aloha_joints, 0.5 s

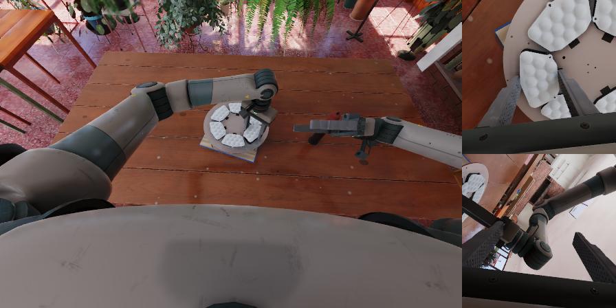R joints 46 75 -79 111 -3 54 119, 432 -220 270, 0 100 1, -50 0 87, 120. L joints 63 6 -82 92 -118 96 48, 531 -79 84, 1 2 -100, 58 82 2, 64. Torso joints 762. Base. Camera 117 0 705, 43 2 -90, 5 -100 0
[1.106, 0.101, -1.437, 1.610, -2.051, 1.679, 0.838, 0.50, 0.811, 1.309, -1.379, 1.935, -0.053, 0.949, 2.071, 0.94, 0.762, 0.000, 0.000, 0.000]

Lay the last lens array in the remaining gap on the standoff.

[1.092, 0.100, -1.449, 1.598, -2.066, 1.664, 0.834, 0.42, 0.811, 1.309, -1.379, 1.934, -0.054, 0.949, 2.071, 0.94, 0.762, 0.000, 0.000, 0.000]
